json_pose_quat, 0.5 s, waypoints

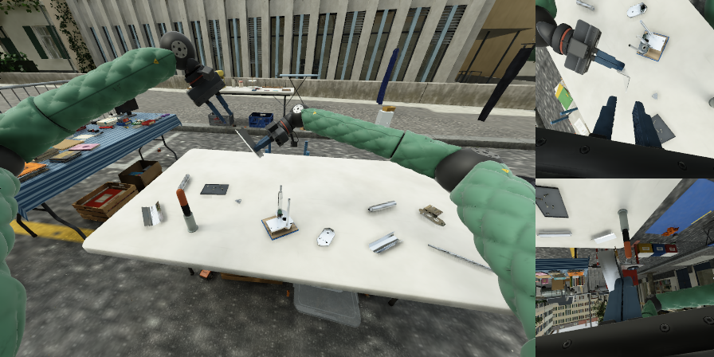R 797 151 358, -36 77 -53, -88 -46 -7, 0. L 767 254 489, 23 -45 -86, -55 67 -50, 24. Base. Camera 153 16 658, 82 12 -56, 14 -99 0
{"right": {"position": [0.797, 0.151, 0.358], "rotation": [0.274, -0.757, 0.439, 0.399], "gripper": 0.000}, "left": {"position": [0.767, 0.254, 0.489], "rotation": [0.037, -0.314, 0.913, -0.259], "gripper": 0.024}, "base": [0.000, 0.000, 0.000]}

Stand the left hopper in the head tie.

{"right": {"position": [0.795, 0.155, 0.360], "rotation": [0.268, -0.731, 0.465, 0.421]}}
